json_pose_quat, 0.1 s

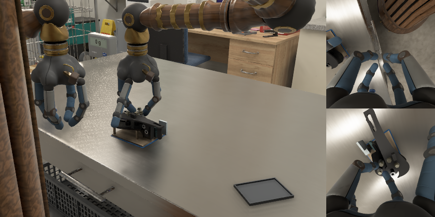R 584 -152 77, 4 0 -100, 25 97 1, 22, tips 0 -21 179, 146 0 158, 0 20 179, -145 0 158. L 404 16 108, 0 0 -100, -100 3 0, 29, tips 0 24 179, 24 0 179, 0 -24 179, -23 1 179. Base. Camera -404 -375 488, 92 14 -37, 15 -99 1
{"right": {"position": [0.584, -0.152, 0.077], "rotation": [0.018, 0.129, 0.992, 0.002], "gripper": 0.022, "thumb": [0.000, -0.021, 0.179], "index": [0.146, 0.000, 0.158], "middle": [0.000, 0.020, 0.179], "ring": [-0.145, 0.000, 0.158]}, "left": {"position": [0.404, 0.016, 0.108], "rotation": [0.000, 0.697, -0.717, -0.001], "gripper": 0.029, "thumb": [0.000, 0.024, 0.179], "index": [0.024, 0.000, 0.179], "middle": [0.000, -0.024, 0.179], "ring": [-0.023, 0.001, 0.179]}, "base": [0.000, 0.000, 0.000]}

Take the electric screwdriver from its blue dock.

{"right": {"position": [0.584, -0.152, 0.084], "gripper": 0.021, "thumb": [0.000, -0.020, 0.179], "index": [0.145, 0.000, 0.158], "ring": [-0.146, 0.000, 0.158]}, "left": {"gripper": 0.028, "ring": [-0.024, 0.000, 0.179]}}
